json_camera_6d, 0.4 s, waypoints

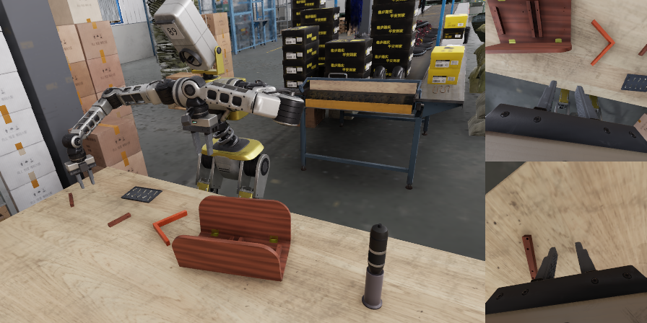R -699 100 1476, 10 90 43, 73 -36 58, 36. L -126 -37 1076, 10 90 43, -86 -14 49, 36. Base. Camera 1462, -10 -90 -43
{"right": {"position": [-0.699, 0.100, 1.476], "rotation": [-0.678, -0.258, 0.689, 0.728, -0.363, 0.581], "gripper": 0.036}, "left": {"position": [-0.126, -0.037, 1.076], "rotation": [-0.501, 0.417, -0.758, -0.860, -0.143, 0.490], "gripper": 0.036}, "base": [0.000, 0.000, 0.000]}

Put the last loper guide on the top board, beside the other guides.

{"right": {"position": [-0.758, 0.125, 1.445], "rotation": [-0.514, -0.327, 0.793, 0.853, -0.295, 0.430], "gripper": 0.036}, "left": {"position": [-0.126, -0.037, 1.076], "rotation": [-0.501, 0.417, -0.758, -0.860, -0.143, 0.489], "gripper": 0.036}, "base": [0.000, 0.000, 0.000]}
